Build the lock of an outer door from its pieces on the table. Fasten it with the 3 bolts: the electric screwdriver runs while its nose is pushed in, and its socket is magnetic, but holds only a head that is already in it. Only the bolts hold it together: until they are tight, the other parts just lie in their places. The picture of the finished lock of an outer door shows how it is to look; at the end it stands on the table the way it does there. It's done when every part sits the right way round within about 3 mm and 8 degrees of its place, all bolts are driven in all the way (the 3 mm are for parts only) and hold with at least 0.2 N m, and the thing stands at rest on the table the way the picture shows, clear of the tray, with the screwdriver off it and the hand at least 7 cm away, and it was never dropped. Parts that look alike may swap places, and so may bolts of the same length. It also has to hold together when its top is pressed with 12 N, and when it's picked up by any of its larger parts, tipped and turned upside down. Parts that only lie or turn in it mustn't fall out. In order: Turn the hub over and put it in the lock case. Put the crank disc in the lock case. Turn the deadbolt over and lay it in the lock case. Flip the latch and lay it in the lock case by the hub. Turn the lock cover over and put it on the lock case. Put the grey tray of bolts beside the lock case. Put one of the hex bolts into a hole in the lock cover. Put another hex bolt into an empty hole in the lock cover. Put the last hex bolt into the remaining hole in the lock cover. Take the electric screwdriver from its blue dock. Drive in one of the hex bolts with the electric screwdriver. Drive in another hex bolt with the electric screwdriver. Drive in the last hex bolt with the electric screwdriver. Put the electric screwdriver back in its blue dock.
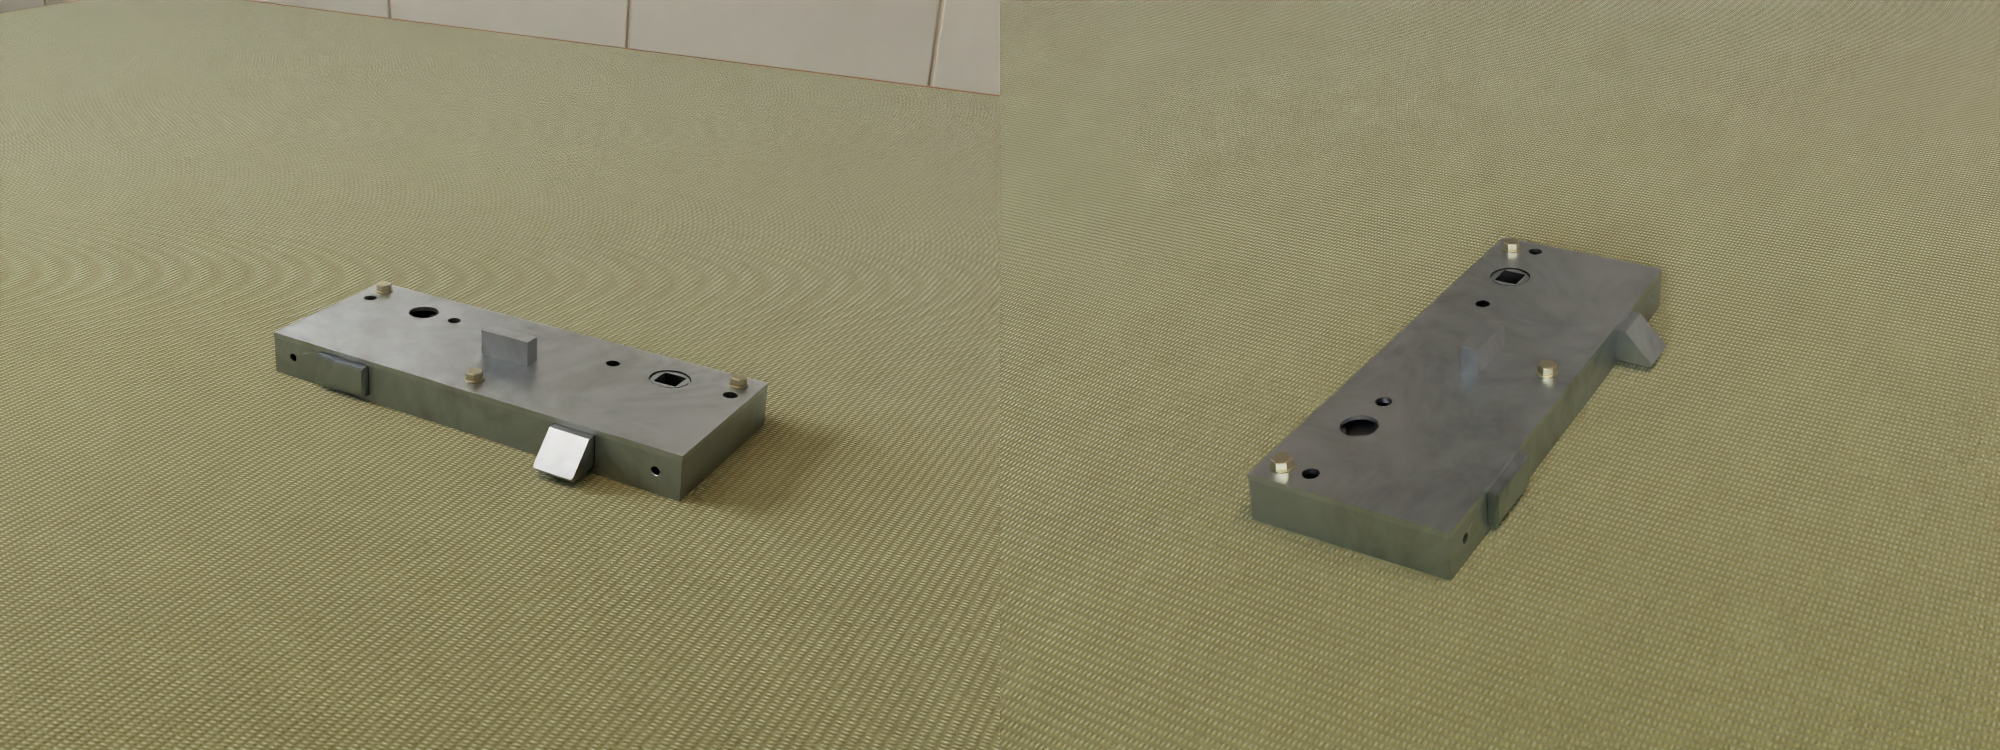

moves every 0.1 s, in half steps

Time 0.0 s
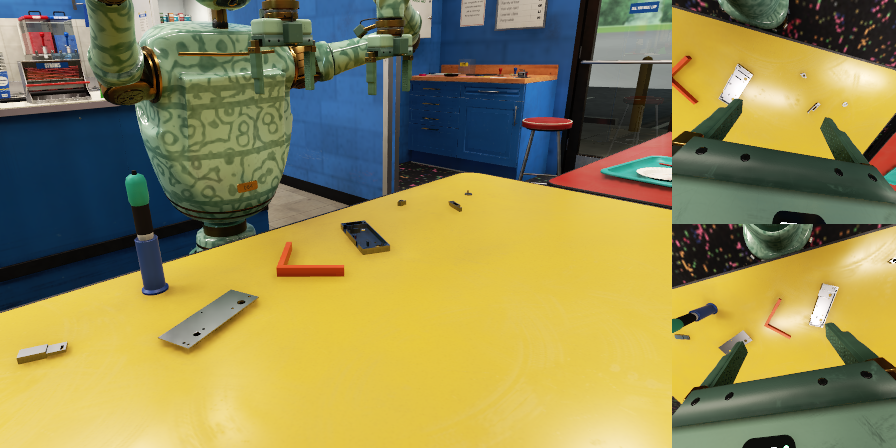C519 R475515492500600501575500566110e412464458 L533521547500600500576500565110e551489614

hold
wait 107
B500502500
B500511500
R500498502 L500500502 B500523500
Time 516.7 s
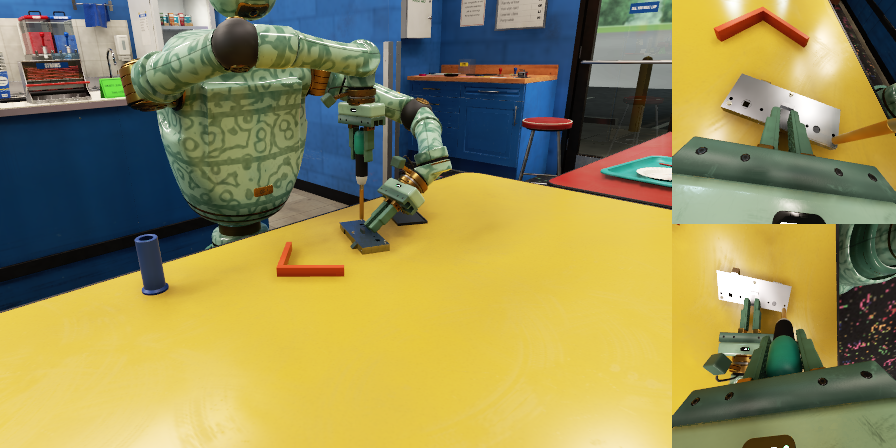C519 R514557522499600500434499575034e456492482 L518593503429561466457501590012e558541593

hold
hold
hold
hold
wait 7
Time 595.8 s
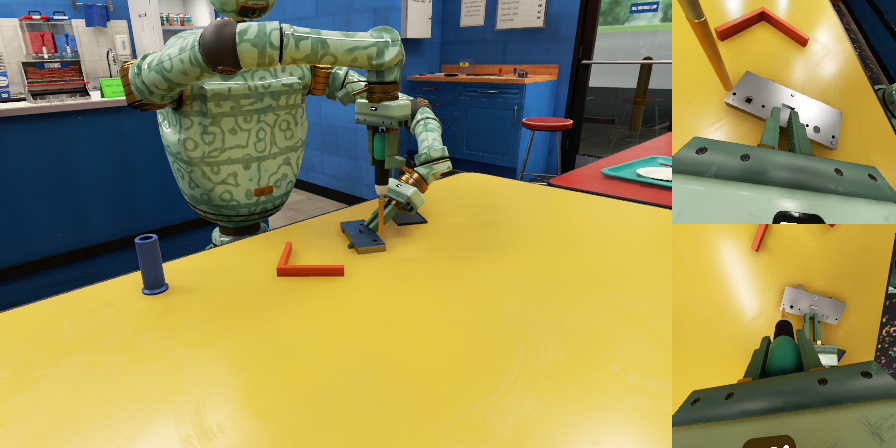C519 R523552485499600500434499576034e452493477 L518593503429561466457501590012e558541592

R494494498 L500500502
R484490496500502500500 L500498502
R466482490500504500500 L500488502
R442472484500508500500e450468462 L504476504
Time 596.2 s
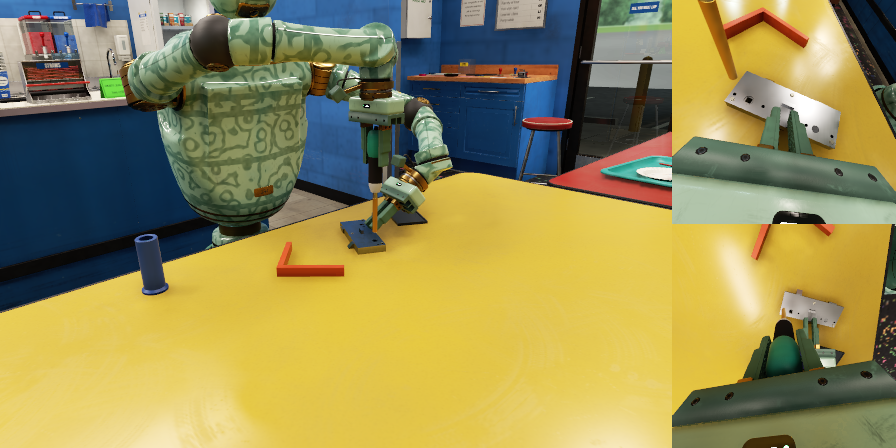C519 R518550484499600500436500577034e449491474 L518592503429562466457500590012e558540593

R424464476500510500500 L514462508
R416462472500512502500 L526452516
R414464472502512502500 L538444520
R416466472502512502500 L544440522
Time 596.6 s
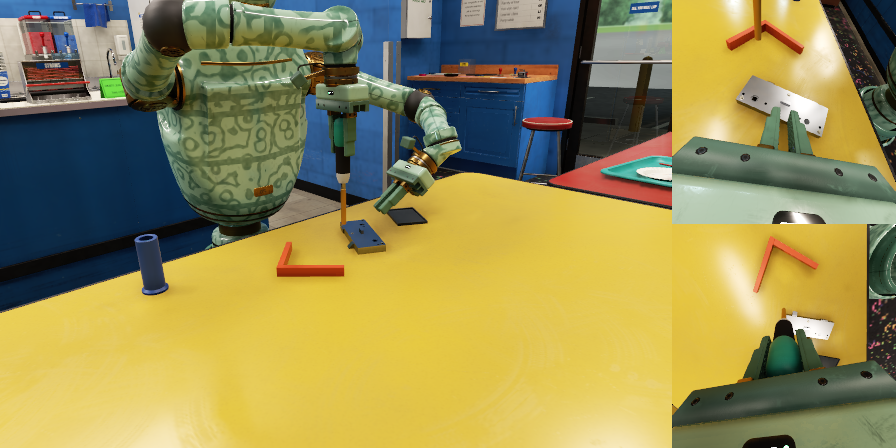C519 R501543478499600500443500582034e433484464 L525581506429562466457501590012e561535597

R416468470500512502500 L542440522
R412470470500512502500 L538444520
R410472472500512502500 L532454516
R408474472500512502500 L522468510
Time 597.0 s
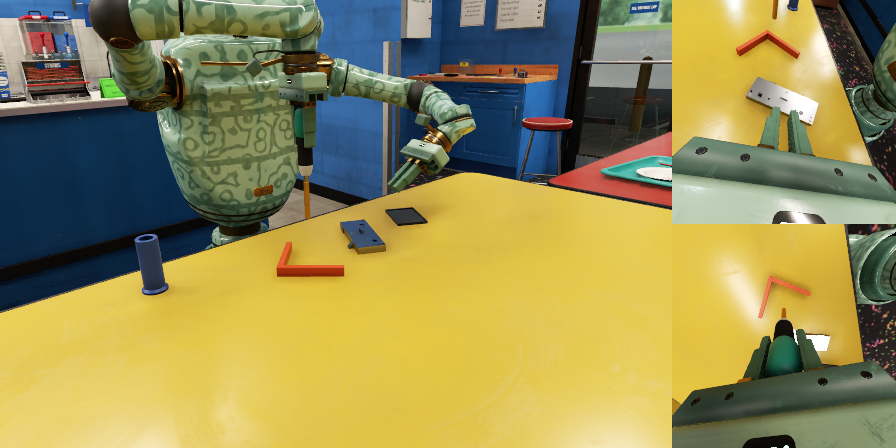C519 R482537471499600500450500587034e415480457 L533570510429562466457501590012e563529601

R408476470500512502500 L510482506
R408478468500512500500 L504492504
R408478464502512502500
R406480462502514502500
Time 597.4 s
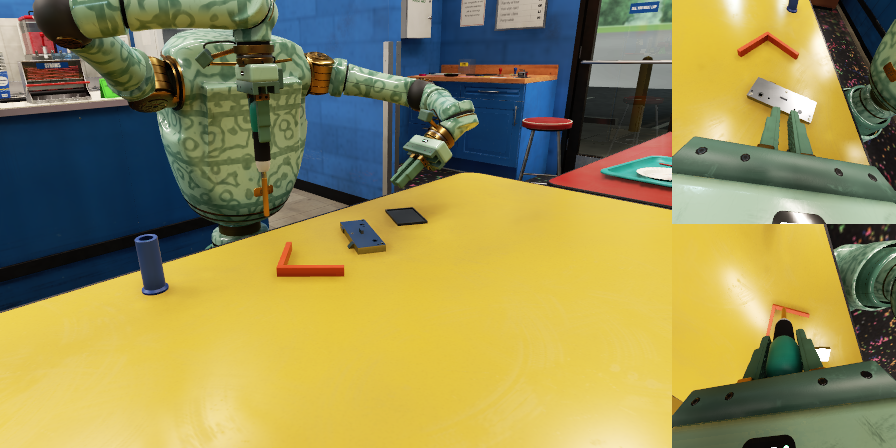C519 R463533464499600501458499591034e395480455 L534569510429562466457500590012e563528602

R406484464500514502500
R404484466500514502500
R402486466500512502500
R404490466500512502500
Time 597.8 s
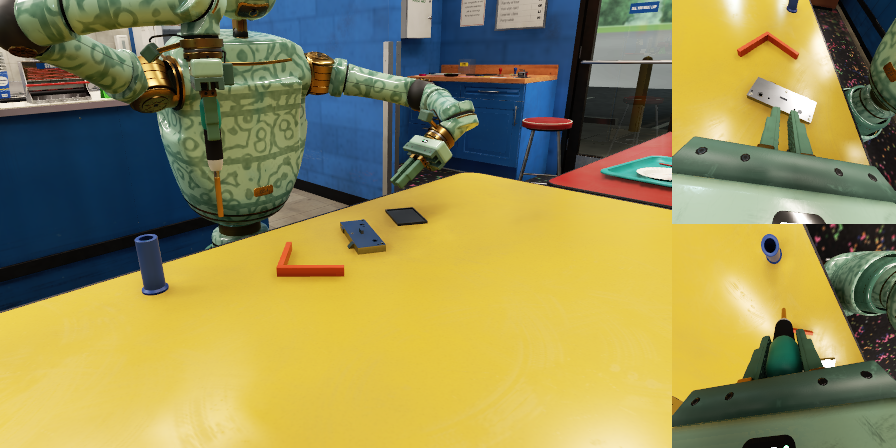C519 R443531457499600500467499594034e374483456 L534569510429562466457500590012e563528602

R406492466500514502500e414520524
R406492466500514500500
R408496466500512500500
R414500468500512502500
